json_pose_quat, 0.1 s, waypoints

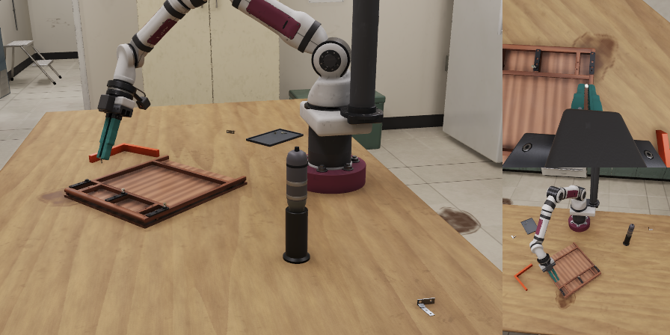R 523 -80 836, 31 37 -88, 66 -75 -8, 6. Camera 360 1285 1254, -13 -94 -33, -99 14 -2
{"arm": {"position": [0.523, -0.080, 0.836], "rotation": [0.124, -0.910, -0.331, -0.216], "gripper": 0.006}}

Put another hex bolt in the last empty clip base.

{"arm": {"position": [0.554, -0.059, 0.816], "rotation": [0.108, -0.899, -0.340, -0.256], "gripper": 0.004}}
